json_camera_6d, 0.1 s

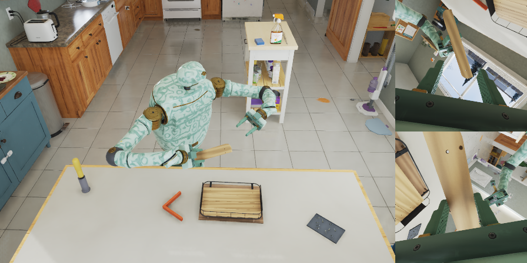R 15 120 1570, 68 1 74, -19 -97 18, 44. L 238 -11 1661, -74 55 -38, 67 68 -30, 59. Base. Camera 1305, -4 -80 -60
{"right": {"position": [0.015, 0.120, 1.570], "rotation": [-0.711, 0.259, 0.653, -0.187, -0.966, 0.180], "gripper": 0.044}, "left": {"position": [0.238, -0.011, 1.661], "rotation": [-0.096, 0.477, 0.874, 0.668, 0.682, -0.299], "gripper": 0.059}, "base": [0.000, 0.000, 0.000]}

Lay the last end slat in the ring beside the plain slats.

{"right": {"position": [0.059, 0.090, 1.582], "rotation": [-0.584, 0.278, 0.763, -0.337, -0.938, 0.083], "gripper": 0.039}, "left": {"position": [0.221, -0.006, 1.639], "rotation": [-0.304, 0.364, 0.880, 0.590, 0.797, -0.126], "gripper": 0.059}, "base": [0.000, 0.000, 0.000]}
